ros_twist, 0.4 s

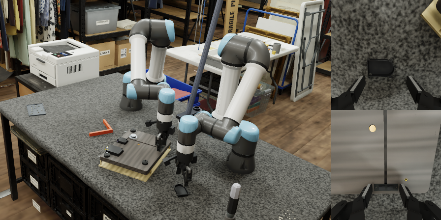R 333 117 80, -1 -2 -100, -93 -36 1, 59. L 441 348 65, 0 1 -100, -47 -88 -1, 84. Camera 1482 1122 1032, -67 -59 -44, -69 72 9

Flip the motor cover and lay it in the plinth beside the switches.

right_twist: {linear: {x: 0.000, y: 0.000, z: 0.000}, angular: {x: 0.00, y: 0.00, z: 0.00}}
right_gripper: {position: 0.059}
left_twist: {linear: {x: 0.017, y: 0.022, z: -0.069}, angular: {x: 0.00, y: 0.01, z: -0.04}}
left_gripper: {position: 0.084}
